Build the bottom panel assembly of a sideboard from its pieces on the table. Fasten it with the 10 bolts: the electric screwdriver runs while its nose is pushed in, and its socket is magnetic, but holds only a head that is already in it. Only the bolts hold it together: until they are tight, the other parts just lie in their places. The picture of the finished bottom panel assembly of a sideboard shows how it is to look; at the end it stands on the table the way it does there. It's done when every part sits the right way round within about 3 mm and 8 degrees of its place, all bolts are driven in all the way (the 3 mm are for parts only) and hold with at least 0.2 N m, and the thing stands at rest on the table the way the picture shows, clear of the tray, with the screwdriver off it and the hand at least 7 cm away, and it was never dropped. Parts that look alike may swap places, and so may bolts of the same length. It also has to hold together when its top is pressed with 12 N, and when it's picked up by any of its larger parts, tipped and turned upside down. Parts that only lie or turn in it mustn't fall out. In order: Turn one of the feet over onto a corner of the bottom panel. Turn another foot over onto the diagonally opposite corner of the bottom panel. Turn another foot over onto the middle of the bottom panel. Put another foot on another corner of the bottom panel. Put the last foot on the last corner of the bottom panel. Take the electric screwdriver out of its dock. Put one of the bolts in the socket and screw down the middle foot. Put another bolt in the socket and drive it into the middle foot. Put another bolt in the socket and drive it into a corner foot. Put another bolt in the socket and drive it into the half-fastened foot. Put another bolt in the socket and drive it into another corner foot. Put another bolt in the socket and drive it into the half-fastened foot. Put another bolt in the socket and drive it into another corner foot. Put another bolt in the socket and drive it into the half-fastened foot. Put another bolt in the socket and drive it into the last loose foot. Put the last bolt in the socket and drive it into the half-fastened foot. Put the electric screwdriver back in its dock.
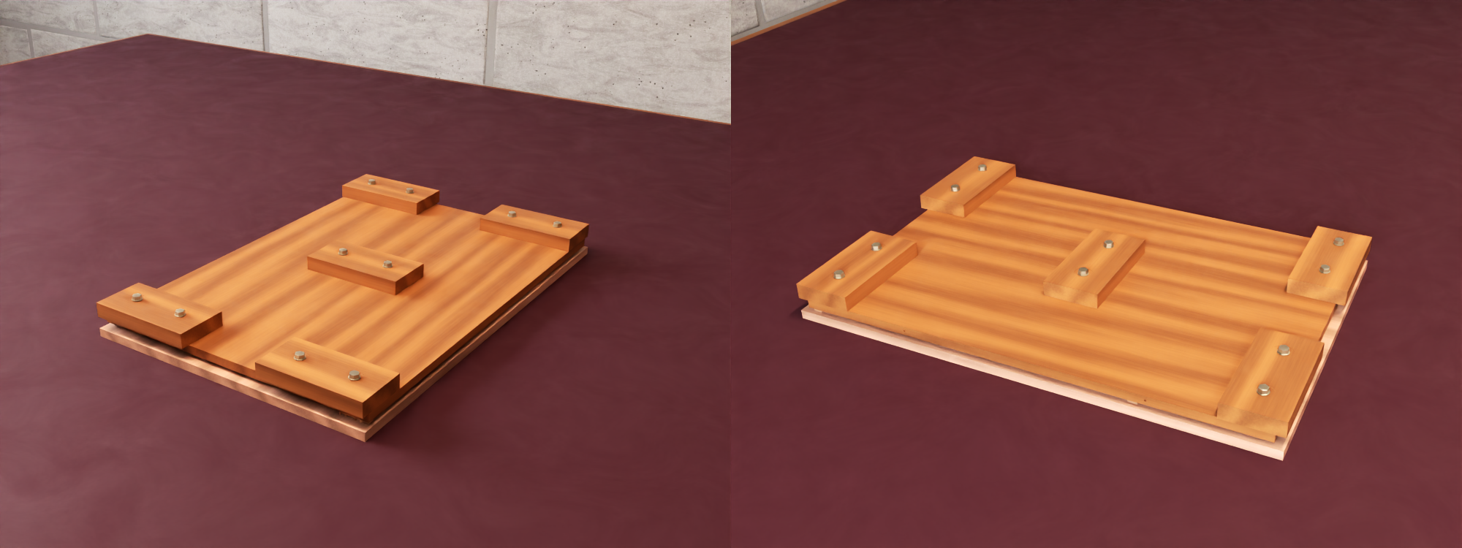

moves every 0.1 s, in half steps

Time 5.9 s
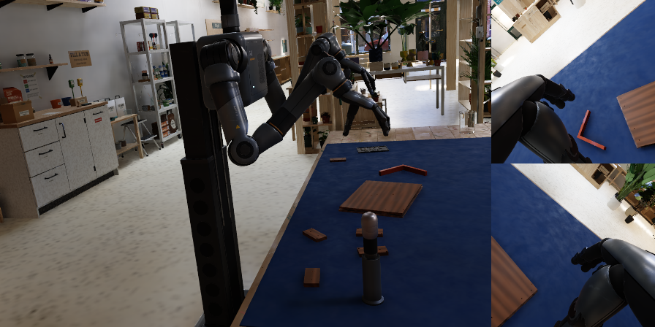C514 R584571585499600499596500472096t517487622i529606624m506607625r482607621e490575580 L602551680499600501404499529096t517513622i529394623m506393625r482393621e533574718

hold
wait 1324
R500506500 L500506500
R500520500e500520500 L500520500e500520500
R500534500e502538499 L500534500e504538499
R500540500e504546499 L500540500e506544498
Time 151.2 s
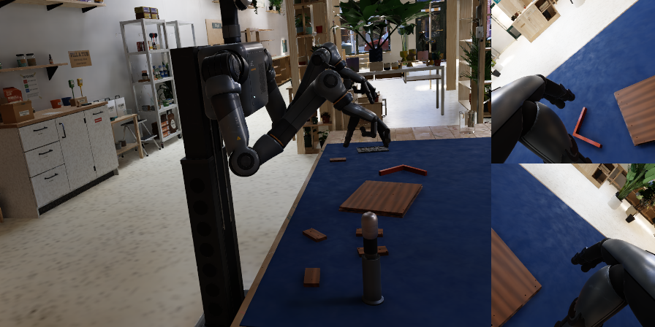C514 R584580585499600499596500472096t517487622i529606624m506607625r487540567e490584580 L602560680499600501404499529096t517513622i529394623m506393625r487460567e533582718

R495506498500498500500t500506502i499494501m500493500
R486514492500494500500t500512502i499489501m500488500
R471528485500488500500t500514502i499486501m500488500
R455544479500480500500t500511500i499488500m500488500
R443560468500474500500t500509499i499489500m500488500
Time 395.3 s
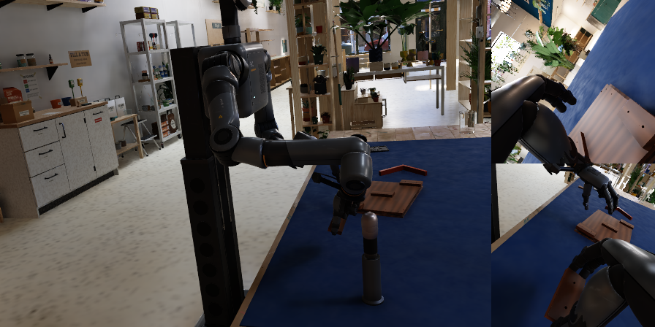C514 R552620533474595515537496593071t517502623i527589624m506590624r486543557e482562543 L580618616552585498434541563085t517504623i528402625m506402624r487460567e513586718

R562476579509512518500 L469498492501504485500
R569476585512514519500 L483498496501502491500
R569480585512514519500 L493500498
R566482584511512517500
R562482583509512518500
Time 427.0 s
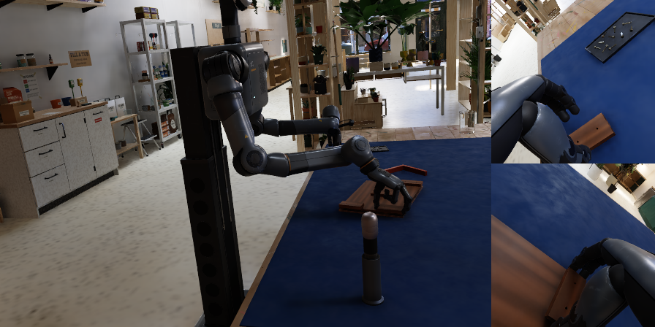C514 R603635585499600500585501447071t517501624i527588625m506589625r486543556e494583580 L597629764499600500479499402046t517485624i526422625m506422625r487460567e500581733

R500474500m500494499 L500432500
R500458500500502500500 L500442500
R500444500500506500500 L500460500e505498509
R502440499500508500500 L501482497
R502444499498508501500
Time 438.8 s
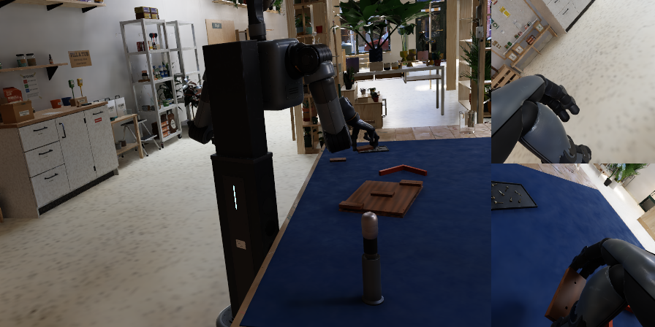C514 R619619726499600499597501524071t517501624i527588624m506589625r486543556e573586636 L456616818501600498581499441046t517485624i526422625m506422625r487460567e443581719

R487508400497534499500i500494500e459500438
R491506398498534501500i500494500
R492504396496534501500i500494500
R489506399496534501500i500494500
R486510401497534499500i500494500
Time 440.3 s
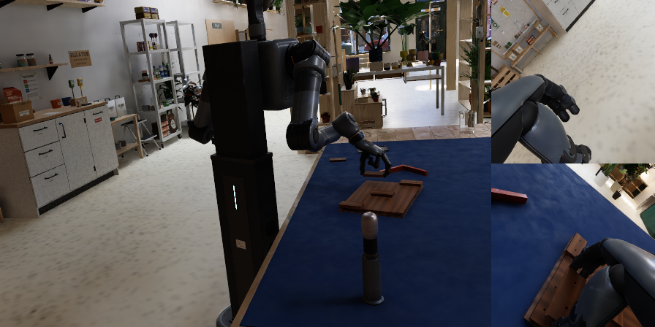C514 R610629658497600497585501448071t517501624i527588624m506589625r486543556e538572600 L456616818501600499581499441046t517485624i526422625m506422625r487460567e443581719

R499520496i500494500
R500512500i500494500
R501504502i500494500
Ri500494500
Ri500494500
Ri500494500
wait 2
Ri500494501
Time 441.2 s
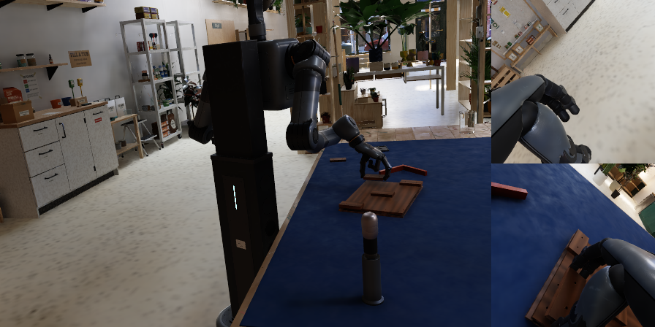C514 R610631658497600496585500447071t517501624i527588624m506589625r486543556e538573600 L456616818501600498581499441046t517485624i526422625m506422625r487460567e443581719

Ri500494501
Ri500493500
Ri500493500
Ri500493500
Ri500494500
Ri500494500
Ri500494500
Ri500494500m499494499
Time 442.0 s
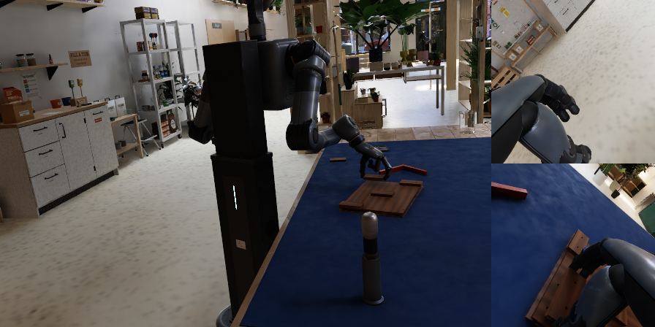C514 R610631658497600496585500447071t517501624i527588625m506589625r486543556e538573600 L456616818501600498581499441046t517485624i526422625m506422625r487460567e443581719

Ri500494500m499494499
Ri500494500
Ri500494500
Rm499495500
Rm499495500
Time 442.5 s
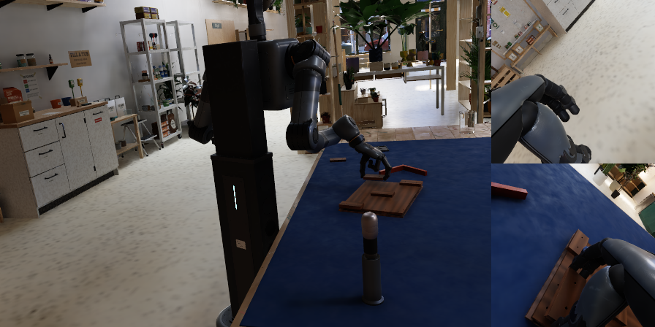C514 R610631658497600496585500447071t517501624i527588624m506588625r486543556e538573600 L456616818501600499581499441046t517485624i526422625m506422625r487460567e443581719

Rm499495500
Rt500512500i500494500
Ri500494500
Ri500494500
Ri500494500m499494499
Rt501512501i500494501
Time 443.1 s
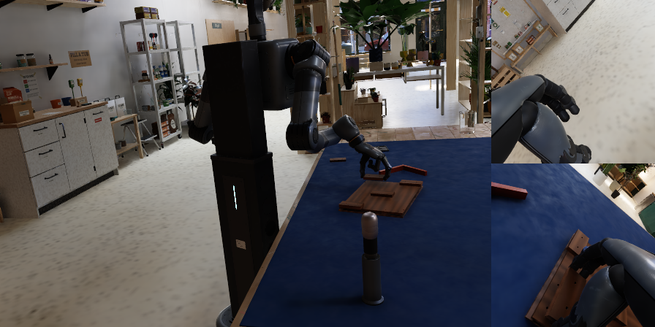C514 R610631658497600496585500447070t516501623i527588624m506589625r486543556e538573600 L456616818501600498581499441046t517485624i526422625m506422625r487460567e443581719

Ri500494501
Ri500493500m499495500
Ri500494500m499495500
Ri500494500m499495500
Ri500494500m499494500
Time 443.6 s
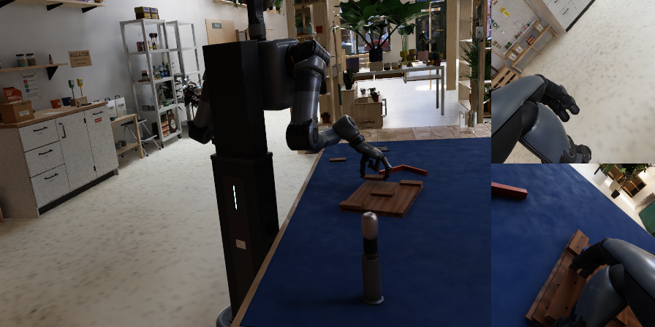C514 R610631658497600496585500447070t516501624i527588625m506589625r486543556e538573600 L456616818501600498581499441046t517485624i526422625m506422625r487460567e443581719

Ri500494500m499494499
Ri500494500m499494499
Ri500494500m499495499
Ri500494500m499495500
Ri500494500m499495500
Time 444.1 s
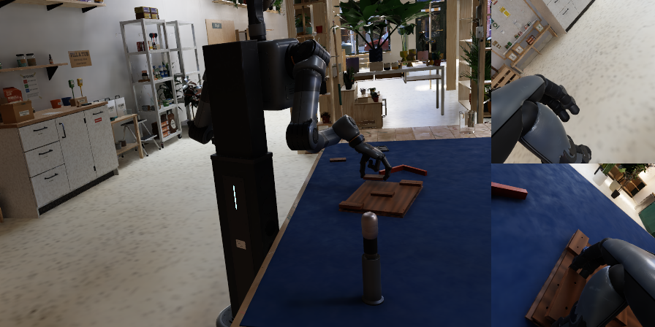C514 R610631658497600496585500447070t516501624i527588625m506588624r486543556e538573600 L456616818501600498581499441046t517485624i526422625m506422625r487460567e443581719

Rt502512501i500494500m499495500
Ri500494500m499494499
Ri500494500m499494499
Ri500494500m499495499
Rt500512500i500494500m499495500
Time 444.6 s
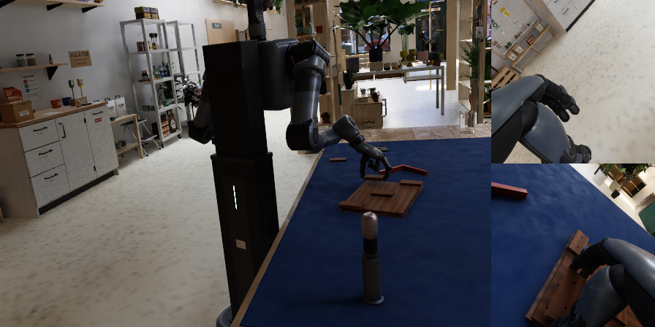C514 R610631658497600496585500447070t517501624i527588625m506588624r486543556e538573600 L456616818501600498581499441046t517485624i526422625m506422625r487460567e443581719

Ri500494500m499495500
Ri500494500m499495500
Ri500494500
Ri500494500m499495499
Rm499495500
Rm499495500
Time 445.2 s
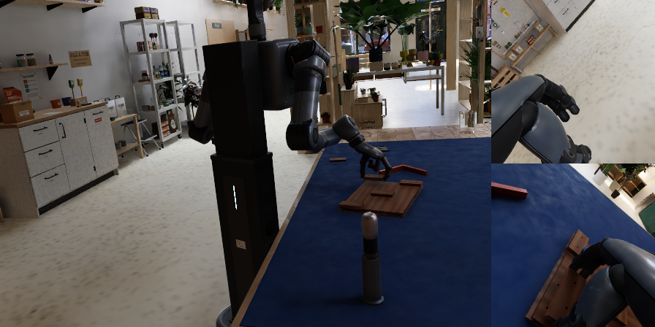C514 R610631658497600496585500447070t517501623i527588625m506588625r486543556e538573600 L456616818501600499581499441046t517485624i526422625m506422625r487460567e443581719

Rm499495500
Ri500494500m499494499
Ri500494500m499494499
Ri500494500m499494499
Ri500494501m499495500
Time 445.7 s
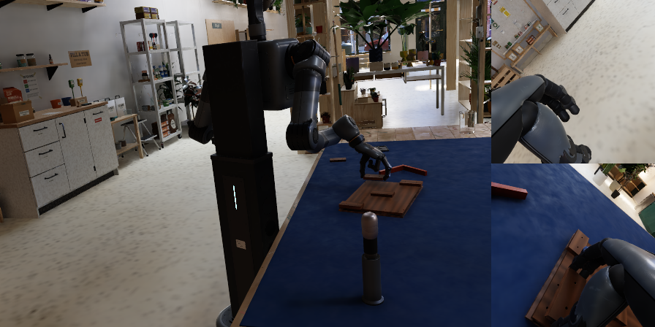C514 R610631658497600496585500447070t517501623i527588624m506588624r486543556e538573600 L456616818501600498581499441046t517485624i526422625m506422625r487460567e443581719

Ri500494501m499495500
Ri500494500m499495500
Ri500494500m499494500
Ri500494500m499494500
Ri500494500m499495500
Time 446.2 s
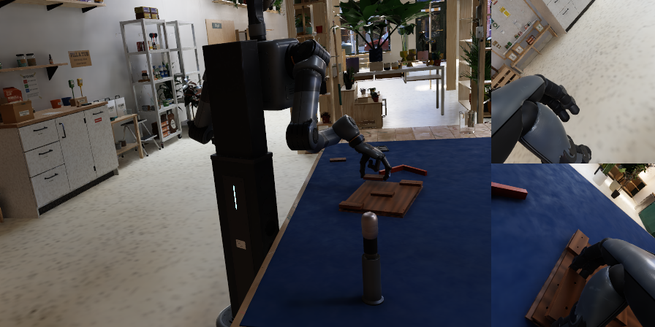C514 R610631658497600496585500447070t517501623i527588625m506588625r486543556e538573600 L456616818501600498581499441046t517485624i526422625m506422625r487460567e443581719

Ri500494500m499495499
Ri500494500m499495499
Ri500494500m499495499
Ri500494500m499495500
Ri500494500m499495500
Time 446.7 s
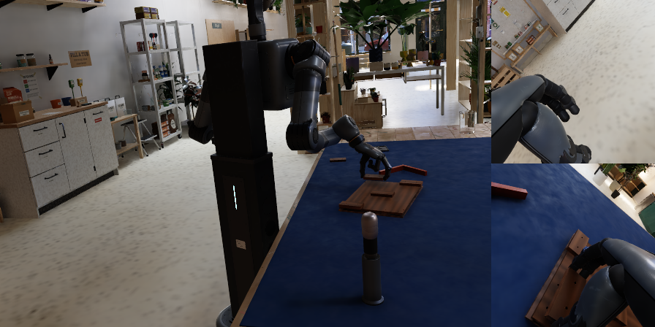C514 R610631658497600496585500447070t517501623i527588625m506588625r486543556e538573600 L456616818501600498581499441046t517485624i526422625m506422625r487460567e443581719

Ri500494500m499495500
Ri500494500m499494499
Rt501512501i500494500m499494499
Ri500494500m499494499
Ri500494500m499495500
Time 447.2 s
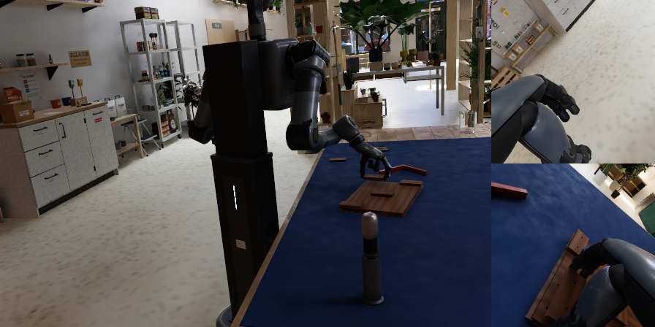C514 R610631658497600496585500447070t517501624i527588625m506588625r486543556e538573600 L456616818501600498581499441046t517485624i526422625m506422625r487460567e443581719

R501500502i500494500m499495500
R501502504i500494500m499495499
R501506504498500501500i500494500m499495499
R501506504499500503500i500494500m499495499
R502504506499500503500i500494500m499495500
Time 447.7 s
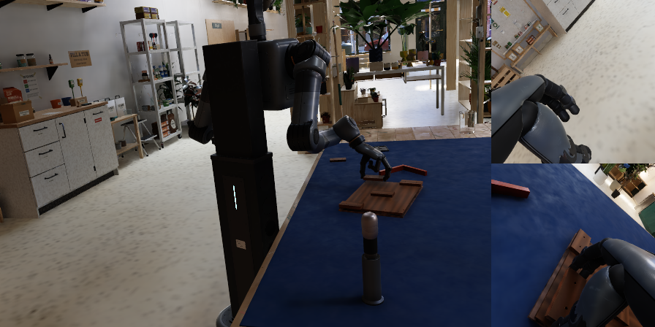C514 R610632659496600495585501447070t517501624i527588625m506588624r486543556e539574601 L456616818501600498581499441046t517485624i526422625m506422625r487460567e443581719

R505504507499500503500i500494500m499495500
R505506507496500501500i500494500m499495500
R503506507i500494500m499495499
R503506507499500503500i500494500m499494499
R502506506i500494500m499495499
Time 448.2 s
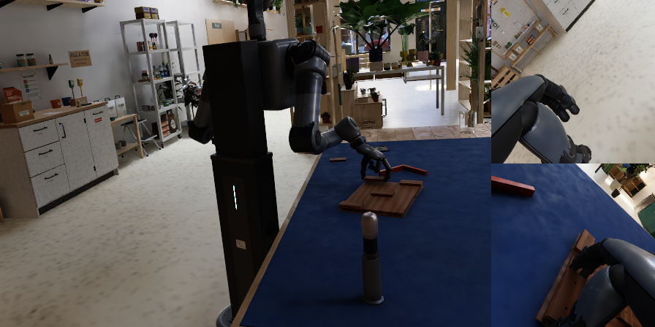C514 R611633661494600494585502447070t517501624i527588624m506588624r486543556e540576604 L456616818501600498581499441046t517485624i526422625m506422625r487460567e443581719

R501506502i500494500m499495500
R500506500i500494500m499495500
R502506499i500494500m499495500
R500506500i500494501m499495500
R500506500i500494501m499495500
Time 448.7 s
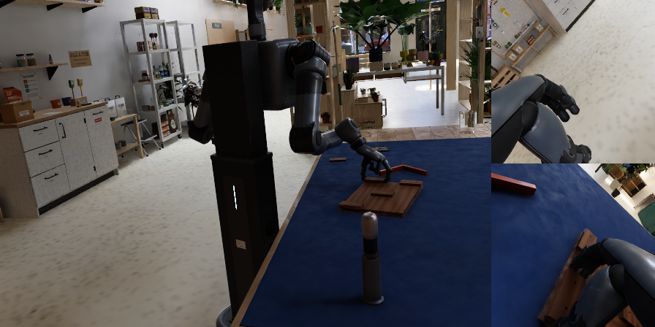C514 R611635661495600493585501447070t517501624i527588625m506589625r486543556e541576605 L456616818501600499581499441046t517485624i526422625m506422625r487460567e443581719

R500500500i500494500m499495499
Ri500494500m499494500
Ri500494500m499494500
Ri501494500m499495500
Ri501494500m499495499
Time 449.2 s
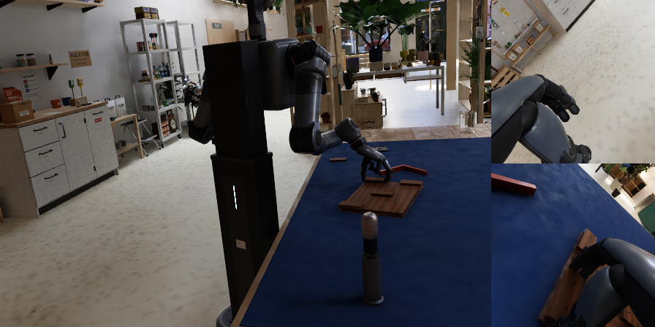C514 R611635661494600493585501447070t517501624i527588625m506588625r486543556e541576605 L456616818501600498581499441046t517485624i526422625m506422625r487460567e443581719

Ri501494500m499495499
Ri500494500m499495499
Ri500494500m499495499
Rt501511500i500494500m499495500
Rt500505500i500498500m500498500
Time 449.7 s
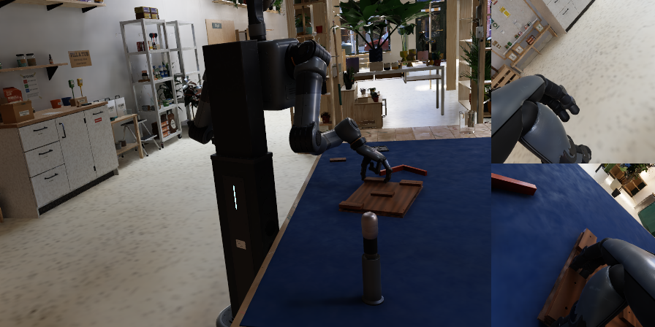C514 R611635661494600493585501447070t517501624i527588625m506588624r486543556e541576605 L456616818501600498581499441046t517485624i526422625m506422625r487460567e443581719

Rt500499500i500501500m500500501
Rm500501500
Rt500498500i500502500m500502500
Rt500498500i500503500m500503499
Rt500497500i500504500m500504500
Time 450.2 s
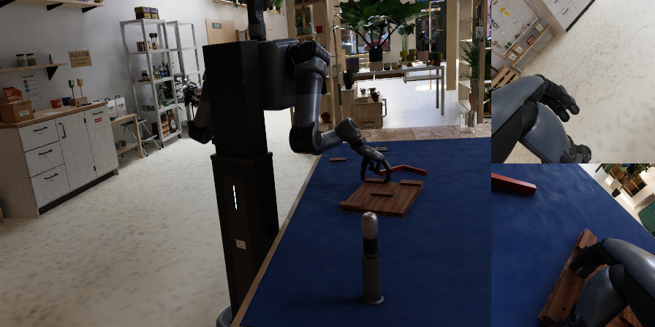C514 R611635661494600493585502447077t516498623i528591625m506591624r486543556e541576605 L456616818501600498581499441046t517485624i526422625m506422625r487460567e443581719

Rt500494500i501509500m500508500r500498504
Rt500496500m500507500r500499505
Rt501499500r500499505
Ri500501500r500499506
Rr500499505
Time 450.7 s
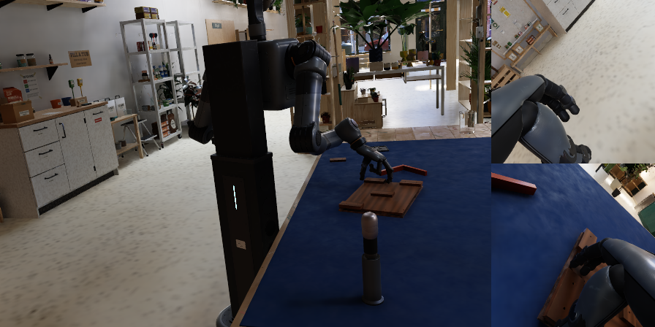C514 R611635661494600493585502447088t517495623i528599625m506599624r487541564e541576605 L456616818501600499581499441046t517485624i526422625m506422625r487460567e443581719

Rr500499504
hold
Rr500500501
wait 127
R500498500
R498492501
R500484500500498500500
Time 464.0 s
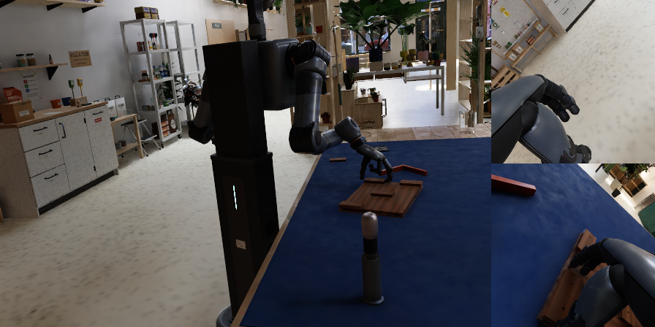C514 R611633661494600494585502448088t517495623i528599625m506599624r487540566e541576605 L456616818501600498581499441046t517485624i526422625m506422625r487460567e443581719

R504470500498496501500
R511458506499494503500t500501500i500498500m500499500
R519454516498490507500
R529456525498484511500t500501500
R540464532499476515500m500499500
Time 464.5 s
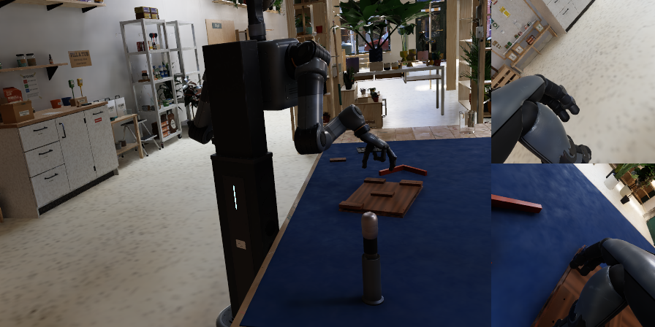C514 R615624664490599492589505455085t517496623i528597625m506598624r487540566e545578606 L456616818501600499581499441046t517485624i526422625m506422625r487460567e443581719

R546474536498472518500e565518520
R549478539498468518500
R551478538498468518500
R550478541498468518500
R551478543499468520500
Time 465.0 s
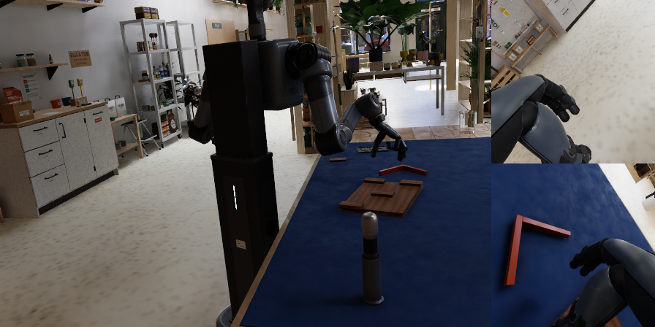C514 R629617676475596484596522484085t517496623i528597625m506597624r487540566e563582614 L456616818501600499581499441046t517485624i526422625m506422625r487460567e443581719

R550478541499466520500
R550478541498466518500
R550480541498468518500
R551480543498468518500
R548480542498468518500e573484539
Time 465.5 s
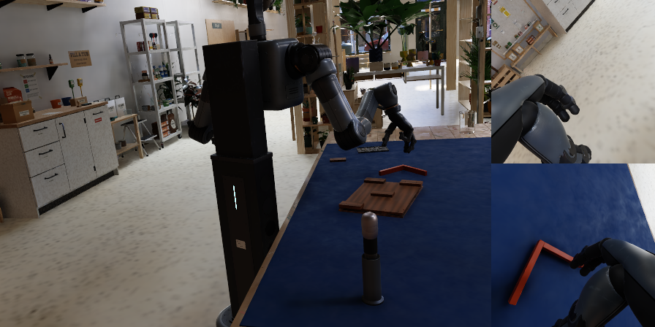C514 R642611687465590472591539513085t517496623i528597625m506597624r487540566e582581626 L456616818501600499581499441046t517485624i526422625m506422625r487460567e443581719

R544482541500468517500
R537486540500466517500
R530488540501466515500
R522490541503466514500
R518492540503466514500
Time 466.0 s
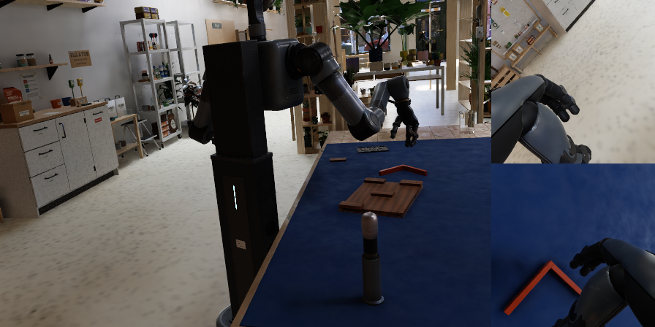C514 R650607697463584461575552540085t517496623i528597625m506597624r487540566e597576636 L456616818501600499581499441046t517485624i526422625m506422625r487460567e443581719

R511494539505464513500
R505496536504464511500
R504496537504466511500
R504498537504466511500
R505498536504464511500
